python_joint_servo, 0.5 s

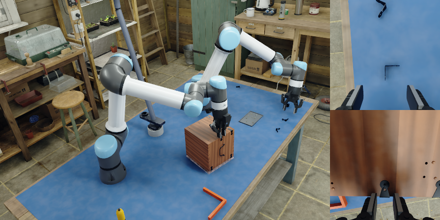R joints 30 13 95 111 94 43, 507 -27 229, 8 -2 -100, 22 97 0, 22. L joints -35 25 101 116 75 47, 625 582 75, 1 -30 -95, -99 10 -4, 59. Camera 1166 -1089 1183, -59 60 -54, 75 65 -10
right.servo_j([0.520, 0.220, 1.651, 1.936, 1.635, 0.742])
right.gripper.move(0.022)
left.servo_j([-0.617, 0.431, 1.764, 2.029, 1.314, 0.826])
left.gripper.move(0.059)

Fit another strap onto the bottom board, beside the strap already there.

right.servo_j([0.523, 0.213, 1.651, 1.931, 1.635, 0.745])
right.gripper.move(0.010)
